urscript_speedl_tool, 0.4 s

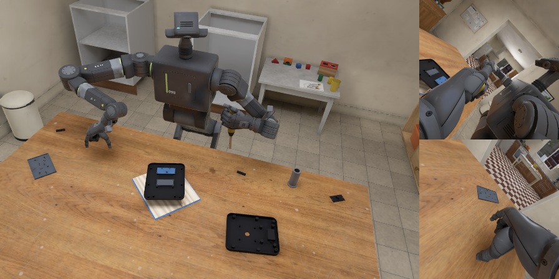R -450 1011 1107, 0 100 0, -100 0 -5, 61, tips 15 -5 124, 15 98 125, 6 43 74, -10 40 66, -21 39 59. L 123 794 1164, -61 -8 79, 78 10 62, 0, tips 66 -95 79, 22 -46 81, 5 -42 78, -11 -42 77, -29 -48 76. Base. Camera 1126, 5 65 76, 100 -7 0

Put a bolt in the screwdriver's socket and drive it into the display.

speedl(in_tool([0.000, -0.001, 0.000, 0.00, 0.00, 0.00]), a=5) # right
rq_move(93) # right
set_thumb([0.000, 0.000, 0.000]) # right
set_index([0.000, 0.000, 0.000]) # right
set_middle([0.000, 0.000, 0.000]) # right
set_ring([0.000, 0.000, 0.000]) # right
set_little([0.000, 0.000, 0.000]) # right
speedl(in_tool([0.000, 0.000, -0.001, 0.00, 0.00, 0.00]), a=5) # left
rq_move(255) # left
set_thumb([0.000, 0.000, 0.000]) # left
set_index([0.000, 0.000, 0.000]) # left
set_middle([0.000, 0.000, 0.000]) # left
set_ring([0.000, 0.000, 0.000]) # left
set_little([0.000, 0.000, 0.000]) # left
set_base([0.002, -0.154, -0.002])
